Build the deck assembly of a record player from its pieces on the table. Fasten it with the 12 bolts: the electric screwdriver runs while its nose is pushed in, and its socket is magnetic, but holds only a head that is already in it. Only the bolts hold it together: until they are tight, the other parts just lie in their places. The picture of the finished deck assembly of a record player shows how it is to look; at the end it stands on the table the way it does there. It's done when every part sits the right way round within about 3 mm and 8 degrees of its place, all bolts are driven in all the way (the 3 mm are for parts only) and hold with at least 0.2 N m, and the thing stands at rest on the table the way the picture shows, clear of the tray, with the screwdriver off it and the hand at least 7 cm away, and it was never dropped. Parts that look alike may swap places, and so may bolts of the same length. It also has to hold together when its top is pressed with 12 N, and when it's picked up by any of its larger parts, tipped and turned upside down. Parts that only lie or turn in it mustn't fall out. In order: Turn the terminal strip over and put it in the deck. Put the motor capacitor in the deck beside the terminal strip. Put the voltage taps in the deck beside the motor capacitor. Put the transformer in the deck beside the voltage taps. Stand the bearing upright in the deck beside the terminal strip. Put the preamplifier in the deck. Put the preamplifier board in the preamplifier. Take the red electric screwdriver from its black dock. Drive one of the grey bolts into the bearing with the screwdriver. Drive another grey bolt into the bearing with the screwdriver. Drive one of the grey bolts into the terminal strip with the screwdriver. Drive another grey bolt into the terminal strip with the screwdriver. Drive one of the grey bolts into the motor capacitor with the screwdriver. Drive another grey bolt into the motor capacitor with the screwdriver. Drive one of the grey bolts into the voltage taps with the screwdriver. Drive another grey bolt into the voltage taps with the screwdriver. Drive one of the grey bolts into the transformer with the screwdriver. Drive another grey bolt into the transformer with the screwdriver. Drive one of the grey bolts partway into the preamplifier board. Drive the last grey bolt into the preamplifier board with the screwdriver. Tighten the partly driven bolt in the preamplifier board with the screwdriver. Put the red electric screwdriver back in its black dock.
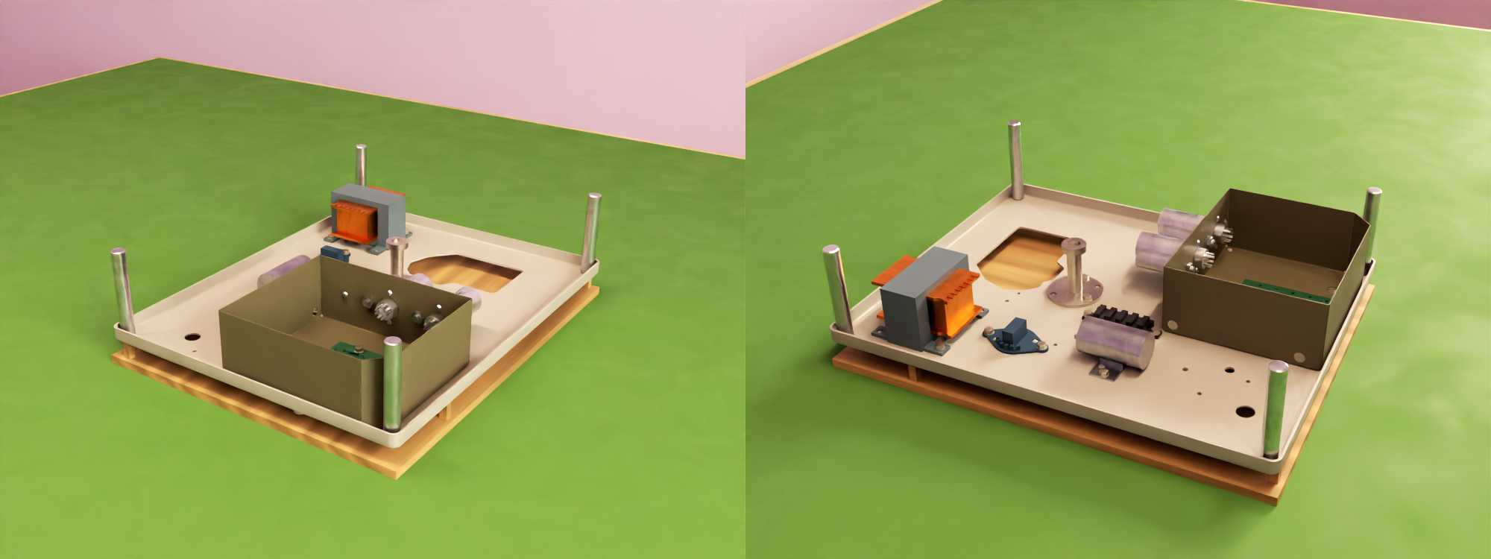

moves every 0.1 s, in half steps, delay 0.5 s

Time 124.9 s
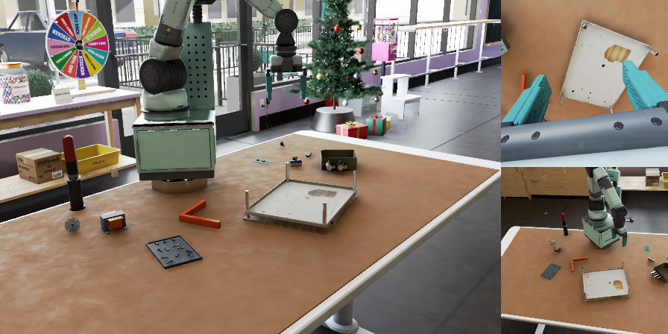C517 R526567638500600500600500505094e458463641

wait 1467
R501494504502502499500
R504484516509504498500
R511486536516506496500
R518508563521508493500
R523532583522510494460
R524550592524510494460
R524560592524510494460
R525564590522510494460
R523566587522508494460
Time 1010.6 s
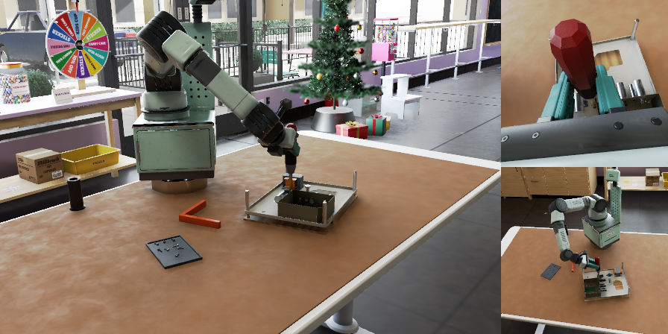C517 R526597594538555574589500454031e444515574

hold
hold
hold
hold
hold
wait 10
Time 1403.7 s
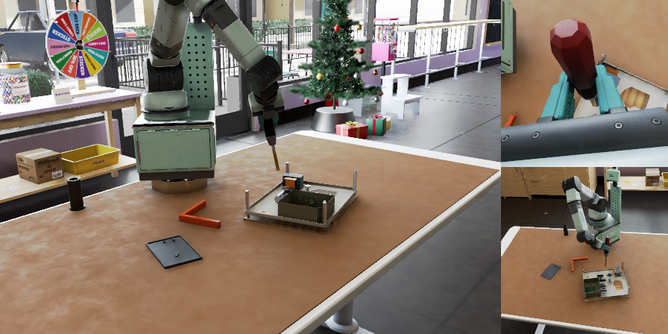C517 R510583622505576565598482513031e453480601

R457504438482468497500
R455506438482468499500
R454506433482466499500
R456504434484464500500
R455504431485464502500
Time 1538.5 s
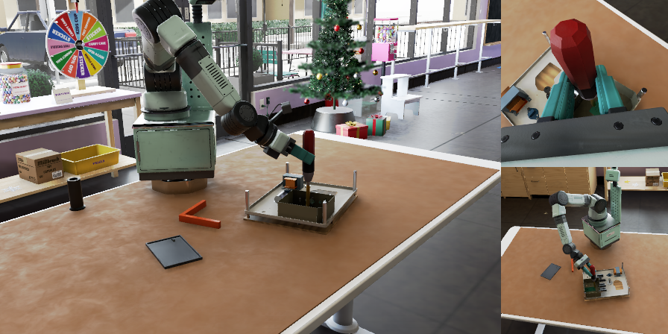C517 R537597577580555526531501405031e441503579

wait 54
R500498500498500499500
hold
hold
hold
hold
hold
R501500498
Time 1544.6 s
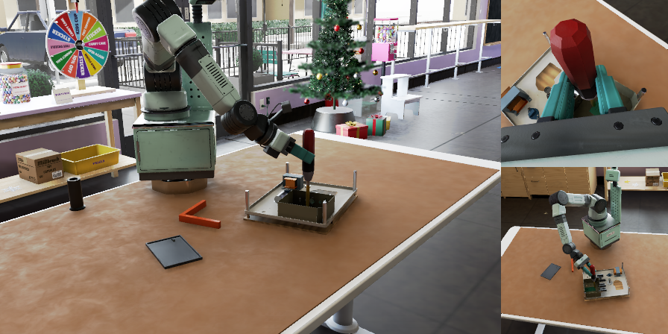C517 R537597578579555526531500405031e441503579

hold
hold
R500500500
R500504500
R498506499
R498506499
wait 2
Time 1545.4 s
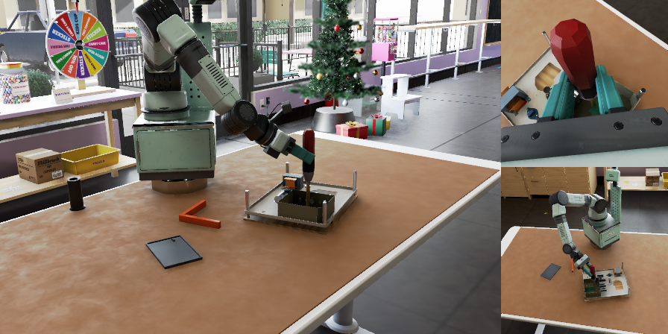C517 R537597577579555526531500405031e441503579

R500500500
hold
hold
hold
hold
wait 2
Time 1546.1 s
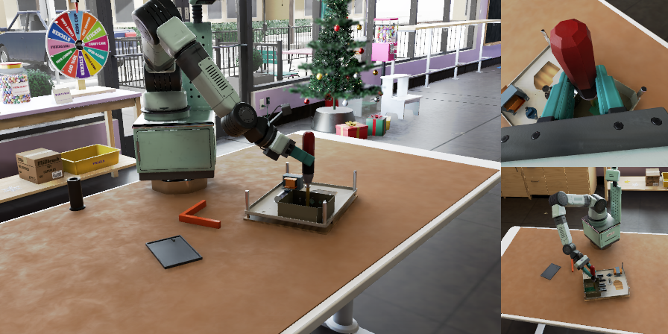C517 R537599577579555526531500405031e440504578

hold
hold
hold
hold
R500498500
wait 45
R500502500
R499508502
R498510501
R498512501
hold
R500508500
hold
hold
hold
hold
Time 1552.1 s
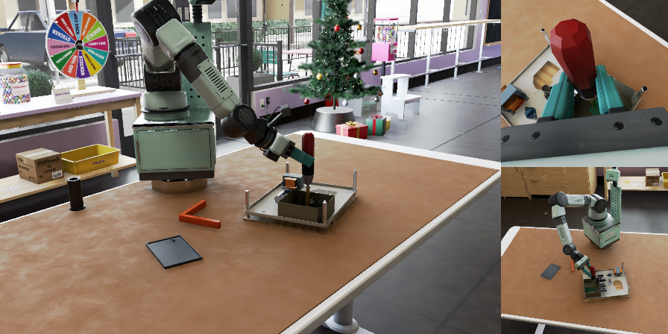C517 R537600578580554526531500405031e440505577

hold
hold
hold
hold
hold
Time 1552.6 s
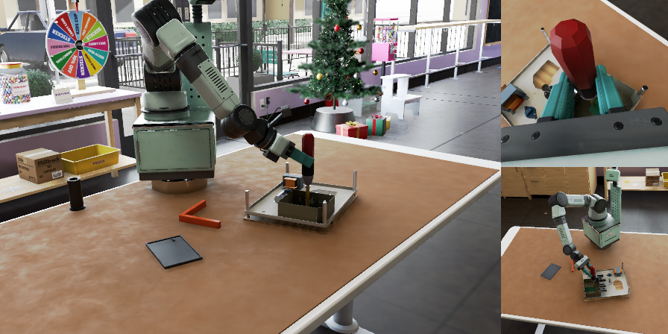C517 R537600578579555526531500405031e440505577

hold
R502508501
hold
R500506500
hold
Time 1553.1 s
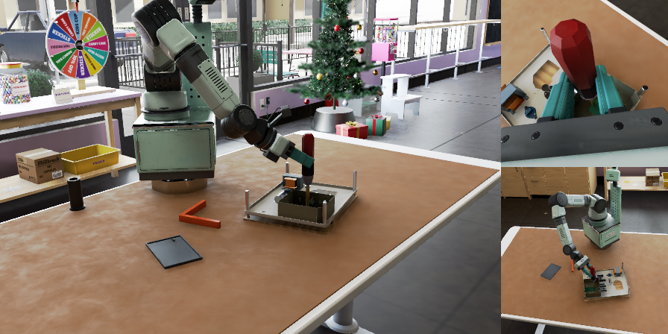C517 R537600578579555526531500405031e440505577

R500506500
hold
hold
hold
R502506501
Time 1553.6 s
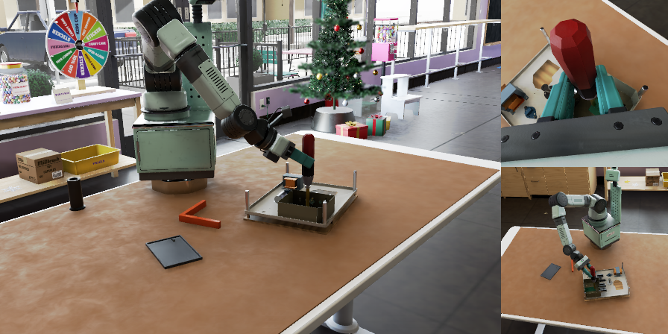C517 R537600577579555526531500405031e440505577

R502508501
hold
hold
R500502500
R500498500
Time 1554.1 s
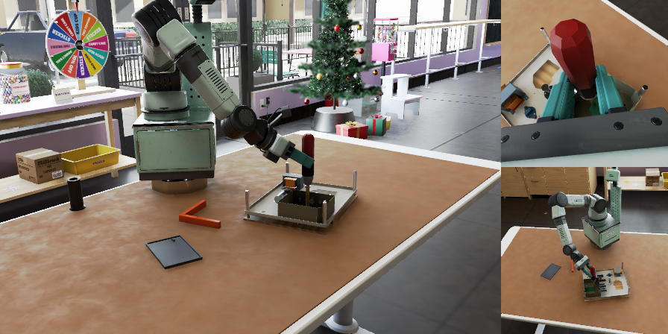C517 R537600577579555526531500405031e440505577

R500494500
hold
hold
hold
hold
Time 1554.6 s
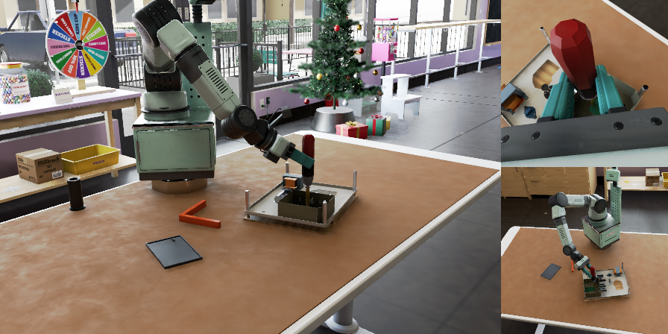C517 R537600577579555526531500405031e441505577

hold
hold
hold
hold
hold
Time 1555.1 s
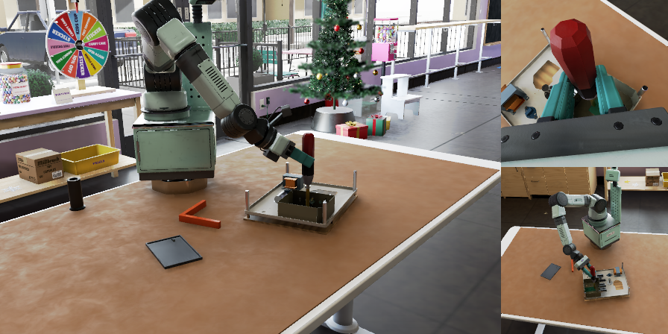C517 R537600577579555526531500405031e440505578

hold
R500490500
R500478500
R500460500
R500450500
R500450500
R500462500
R500478500
R500490500
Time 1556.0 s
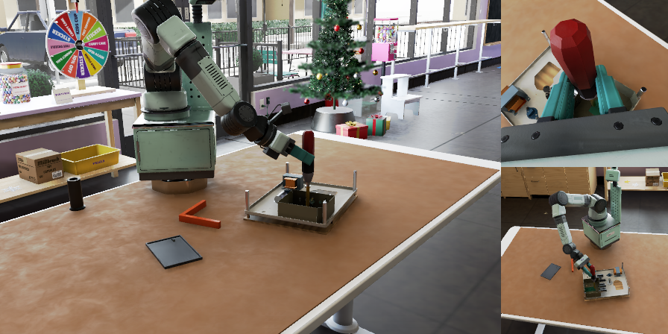C517 R537597577579555526531500405031e440503578

R500496500
hold
hold
hold
hold
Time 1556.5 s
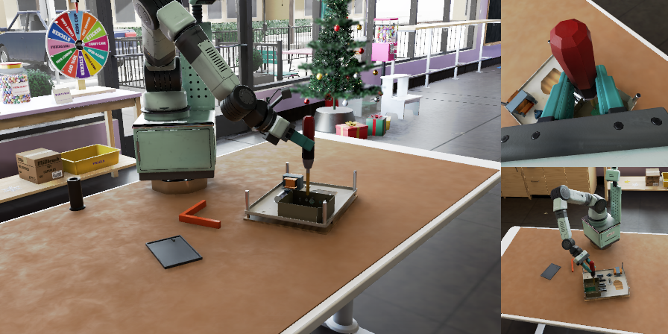C517 R537588578579555526531500405031e440495584

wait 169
R495490496499504502500
R490478493501510504500
R469474483500518508500
R443476472499526510500
R423484464499530510500
R415490462500530508500
R412496459500528508500
R411500461500528506500
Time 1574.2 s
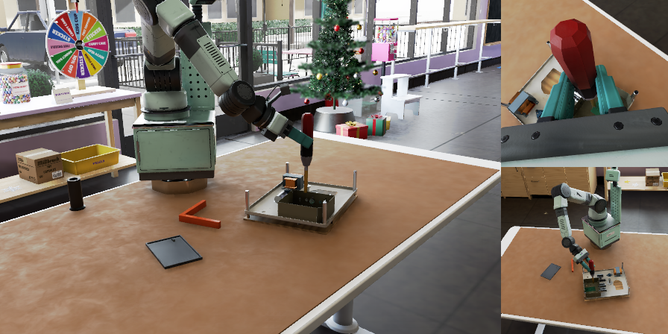C517 R536585577579557522526501404031e439492586

R411502461499528504500
R407502460497528503500
R407504462498528501500
R403506461498528499500
R401508462498528499500
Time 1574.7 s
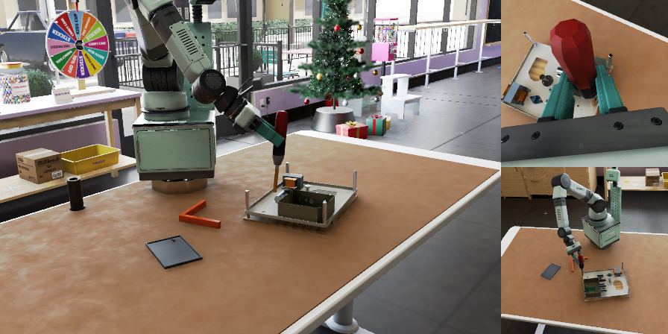C517 R515583567577564501501501400031e428482593

R401508462498528499500
R400510464499528498500
R400512464497528495500
R399514466496528493500
R401516468496528493500
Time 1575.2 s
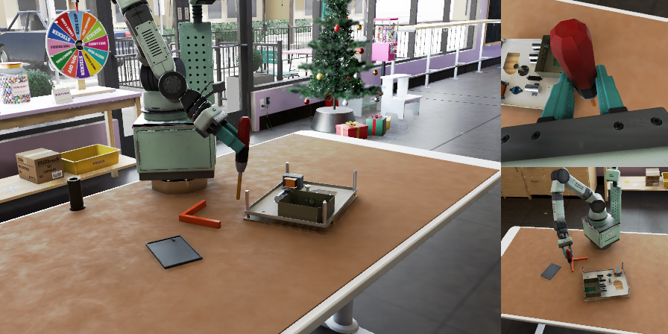C517 R490584557574565481475500403031e414479599

R405522469496528493500
R410526473496526491500e450528492
R431528481496522493500
R457528490497516495500
R484520498499508498500
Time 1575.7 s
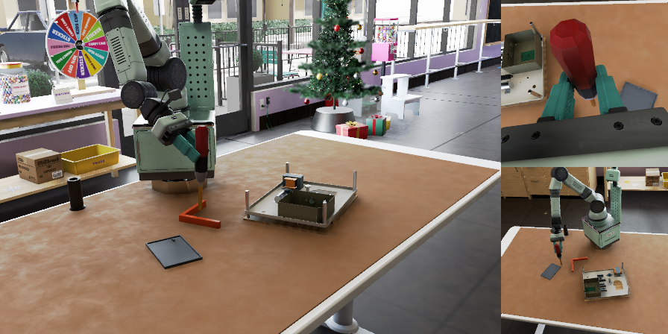C517 R464587548569561461451499413031e404479602

hold
hold
hold
hold
hold
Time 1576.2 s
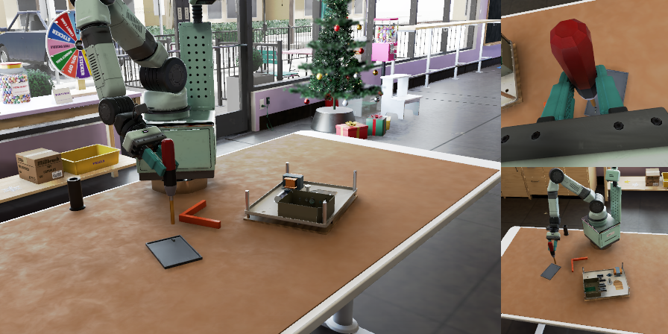C517 R447594543564556447436500423031e394485600

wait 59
R500504500
R501514498
R502524499
R500530500
R499528502
R498524499
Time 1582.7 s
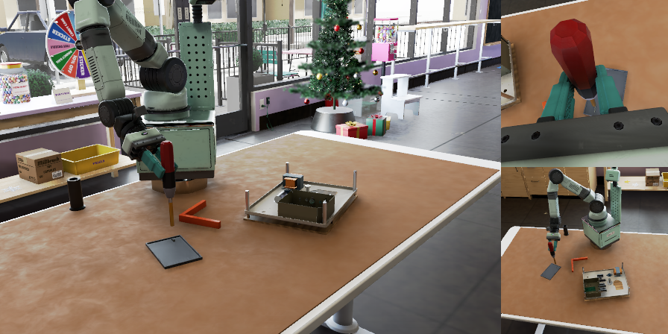C517 R446595544563556446435500424031e393486599

R500516500
R500512500
R500508500
R500506500
R500504500
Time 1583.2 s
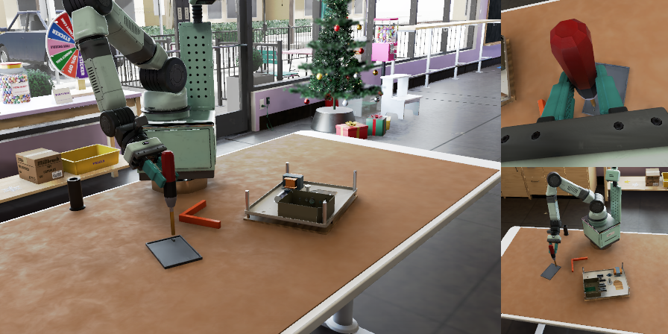C517 R447602544563556446435500424031e392491595

hold
R498502499
hold
R498502499498496499500
R498502499500490500500e481510503
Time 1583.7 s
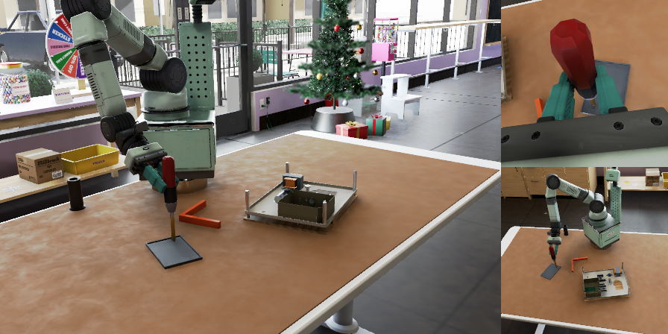C517 R447605543563556446435500424031e392494592

R496502499500480500500
R495502496500472500500
R491500495498468499500
R489500495498466501500
R491500495499466502500
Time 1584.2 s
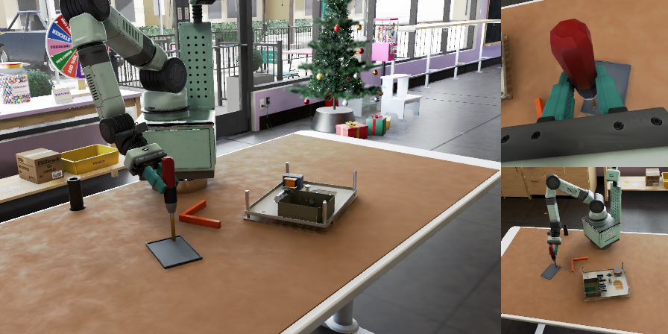C517 R446605543565555448437500422031e391495592

R493500496499466502500
R493500496500466500500
R493500496500466500500
R493502494499466502500
R495500496498466501500
